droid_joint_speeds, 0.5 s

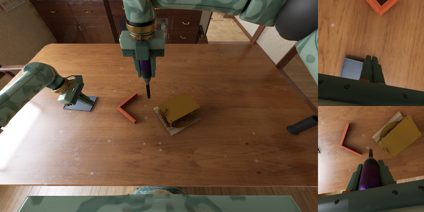R joints 116 3 -96 79 -108 107 -139, 488 41 266, 0 0 -100, 0 -100 0, 34. L joints 47 53 -38 85 110 -99 -48, 525 337 50, 8 -37 -93, -99 6 -11, 3. Torso joints 272. Base. Head 0 55. Camera 166 0 536, 57 0 -82, 0 -100 0

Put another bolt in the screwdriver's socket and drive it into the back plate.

[0.01, -0.03, 0.00, -0.03, 0.01, 0.01, -0.01, 1.00, -0.10, 0.02, -0.03, 0.17, 0.14, 0.38, 1.11, 1.00, 0.000, 0.000, 0.000, 0.000, 0.00, 0.00]
